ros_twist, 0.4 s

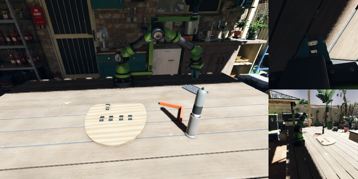R 40 561 60, -23 30 -92, 78 63 1, 20. Camera 906 29 422, -88 5 -47, 7 100 -2

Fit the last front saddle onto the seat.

twist: {linear: {x: 0.102, y: -0.162, z: -0.001}, angular: {x: 0.00, y: 0.00, z: -1.20}}
gripper: {position: 0.016}
